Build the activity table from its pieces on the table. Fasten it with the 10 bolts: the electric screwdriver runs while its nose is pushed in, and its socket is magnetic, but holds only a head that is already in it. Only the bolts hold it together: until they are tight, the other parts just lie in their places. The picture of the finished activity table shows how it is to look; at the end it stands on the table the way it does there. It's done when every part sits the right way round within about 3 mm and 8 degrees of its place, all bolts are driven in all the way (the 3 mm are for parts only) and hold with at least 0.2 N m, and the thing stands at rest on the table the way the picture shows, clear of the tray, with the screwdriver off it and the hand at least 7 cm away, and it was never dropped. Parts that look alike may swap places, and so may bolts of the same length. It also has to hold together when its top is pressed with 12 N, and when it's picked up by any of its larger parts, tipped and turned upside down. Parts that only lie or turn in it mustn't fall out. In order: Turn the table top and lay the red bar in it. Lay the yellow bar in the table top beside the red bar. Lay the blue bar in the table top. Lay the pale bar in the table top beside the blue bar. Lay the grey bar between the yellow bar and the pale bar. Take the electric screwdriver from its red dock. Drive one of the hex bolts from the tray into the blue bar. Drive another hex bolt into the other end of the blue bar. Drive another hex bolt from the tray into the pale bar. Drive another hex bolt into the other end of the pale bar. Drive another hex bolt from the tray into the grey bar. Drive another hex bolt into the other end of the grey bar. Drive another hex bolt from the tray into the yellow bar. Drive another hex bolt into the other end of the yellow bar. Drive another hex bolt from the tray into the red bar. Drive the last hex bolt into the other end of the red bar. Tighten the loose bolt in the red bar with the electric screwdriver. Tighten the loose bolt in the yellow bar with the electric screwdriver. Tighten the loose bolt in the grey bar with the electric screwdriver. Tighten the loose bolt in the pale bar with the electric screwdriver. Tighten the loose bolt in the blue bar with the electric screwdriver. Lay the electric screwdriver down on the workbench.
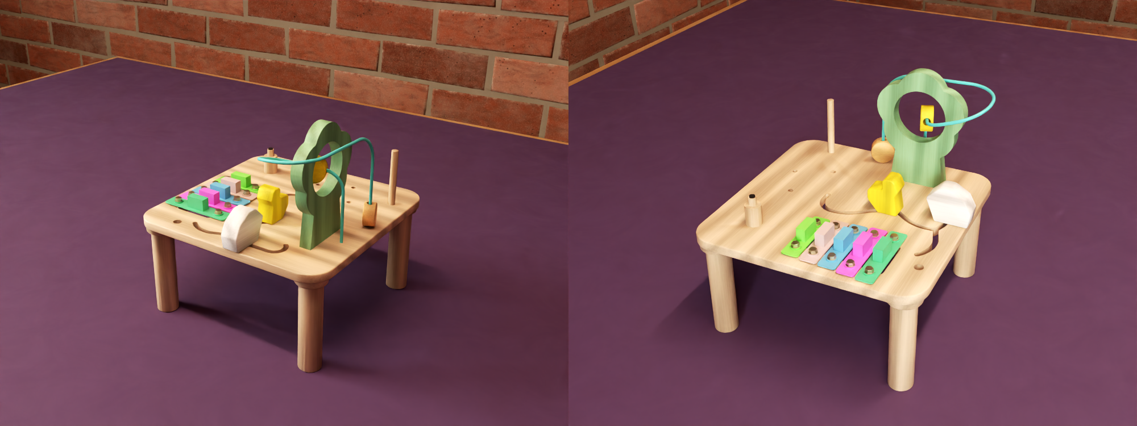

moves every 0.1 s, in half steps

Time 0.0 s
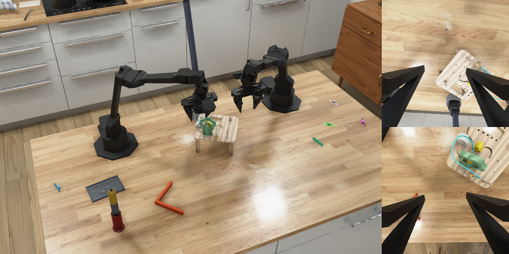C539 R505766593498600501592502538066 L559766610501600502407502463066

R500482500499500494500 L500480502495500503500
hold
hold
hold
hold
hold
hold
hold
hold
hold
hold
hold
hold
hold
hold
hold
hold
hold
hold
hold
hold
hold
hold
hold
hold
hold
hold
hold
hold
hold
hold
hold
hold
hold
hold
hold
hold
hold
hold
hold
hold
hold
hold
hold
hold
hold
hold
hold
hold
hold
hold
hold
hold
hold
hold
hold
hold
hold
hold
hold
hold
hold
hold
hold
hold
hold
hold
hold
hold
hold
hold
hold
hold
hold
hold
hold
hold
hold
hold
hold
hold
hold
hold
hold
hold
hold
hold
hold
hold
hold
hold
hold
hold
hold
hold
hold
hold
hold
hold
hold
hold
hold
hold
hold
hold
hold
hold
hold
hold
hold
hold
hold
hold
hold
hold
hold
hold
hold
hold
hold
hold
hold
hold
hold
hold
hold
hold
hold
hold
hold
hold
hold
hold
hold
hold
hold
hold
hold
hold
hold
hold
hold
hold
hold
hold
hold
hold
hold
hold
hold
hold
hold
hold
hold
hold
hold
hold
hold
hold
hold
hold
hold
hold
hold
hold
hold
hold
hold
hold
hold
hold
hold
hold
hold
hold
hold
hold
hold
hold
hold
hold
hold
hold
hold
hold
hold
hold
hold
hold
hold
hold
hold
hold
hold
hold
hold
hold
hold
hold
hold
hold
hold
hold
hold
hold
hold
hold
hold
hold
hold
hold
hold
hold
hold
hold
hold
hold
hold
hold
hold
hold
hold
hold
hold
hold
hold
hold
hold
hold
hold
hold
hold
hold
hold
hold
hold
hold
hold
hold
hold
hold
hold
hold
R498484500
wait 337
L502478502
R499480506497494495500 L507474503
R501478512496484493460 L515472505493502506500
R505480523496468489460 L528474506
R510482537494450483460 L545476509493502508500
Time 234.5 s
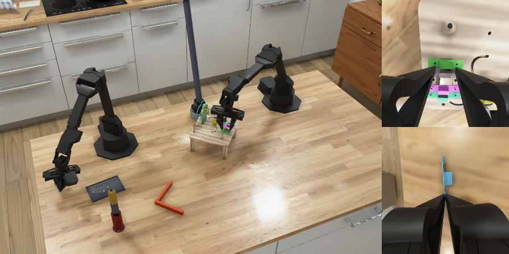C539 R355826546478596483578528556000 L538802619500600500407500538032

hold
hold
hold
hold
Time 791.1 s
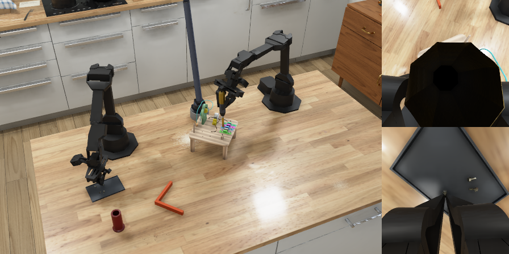C539 R398827556500600498476498403002 L531772621470591471436503576028

hold
hold
hold
hold
L499464504493500508500
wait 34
R500492490494500501500
R499482486
R501470484492500500500
R503458483
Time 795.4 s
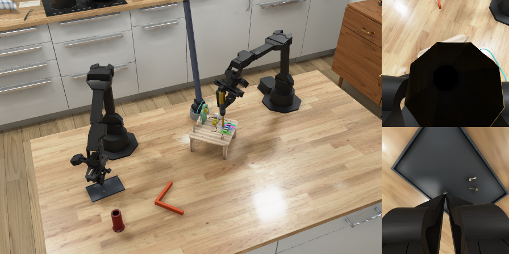C539 R398826556500600498476498403002 L531772622469591470436503576028

R510454488494498499500
R518458498495494497500
R537466509499490494500
R554468515500484490500
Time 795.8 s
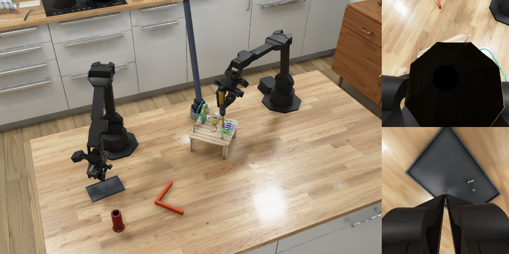C539 R400822558502600498478499402002 L531772622469591470436503576028

R579470526503478483500
R598470541504474479500
R615470551507470476500
R625470558509468474500
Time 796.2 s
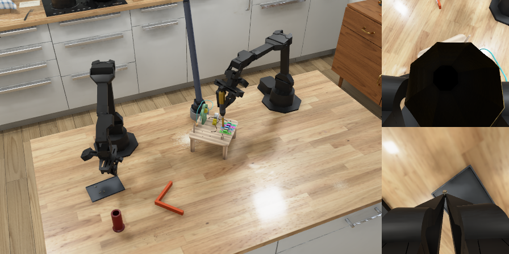C539 R415818564512599503492504400002 L531772622469591470436503576028

R630468556508464472500
R634466552508464470500
R635464549508462470500
R636466553512462469500
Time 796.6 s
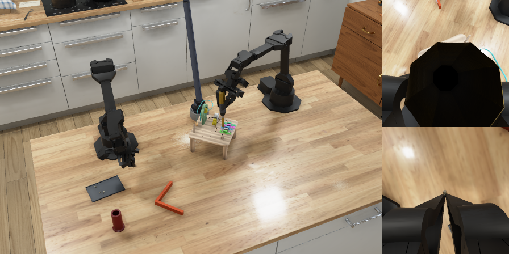C539 R435814573525596514513511401002 L531772622469591470436503576028

R636464553511462467500
R636462555513462467500
R637462557513462467500
R639460557513460467500
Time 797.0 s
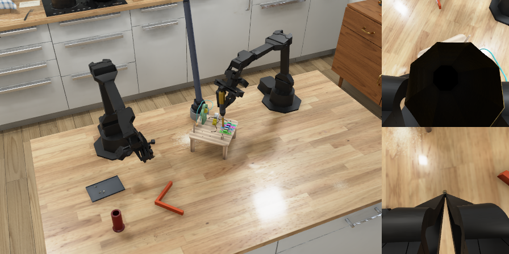C539 R455810583536589528535515407002 L531772622469591470436503576028

R639460557515460466500
R635460557515460466500
R633460558517460466500
R633460558517460466500
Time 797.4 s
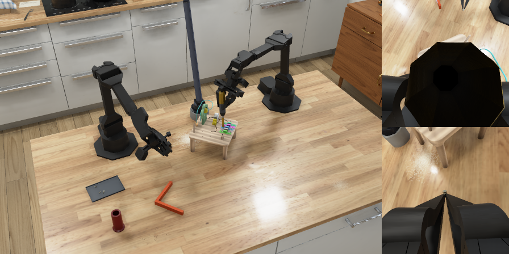C539 R475806593542579545557516419002 L531772622469591470436503576028

R633458560519460465500
R633456560519460463500
R634456562521458463500
R636456563521458463500
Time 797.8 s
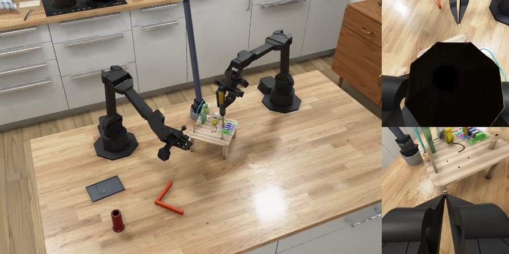C539 R494801602542565563576513436002 L531772622469591470436503576028

R634456564523458464500
R630454563523460464500
R618456557522464467500
R606460549520468469500
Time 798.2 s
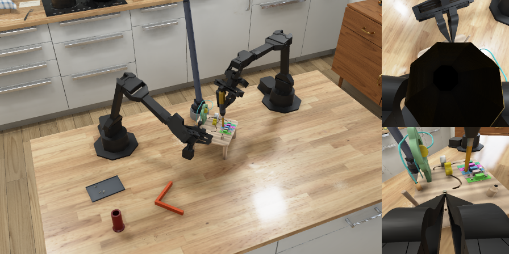C539 R513797612536550579589507455002 L531772622469591470436503576028

R586466539515474474500
R565470529512480479500
R543478520
R523488513504494491500
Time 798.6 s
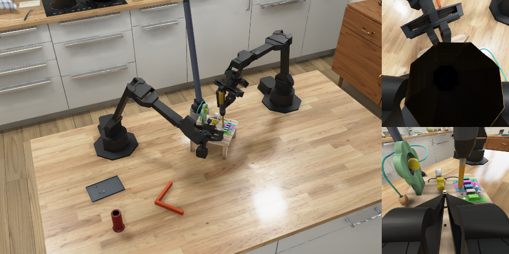C539 R522795616532542585593503464002 L531772622469591470436503576028

R514498509
R510504508
R510506508
R510506510
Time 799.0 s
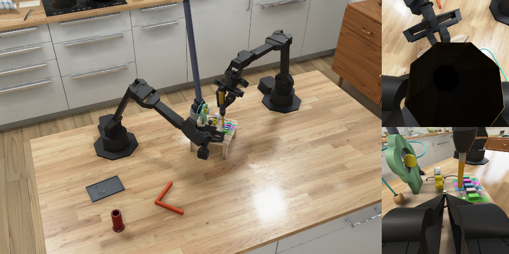C539 R523798617532541586593502464002 L531772622469591470436503576028

R508504509
R506502507
hold
hold
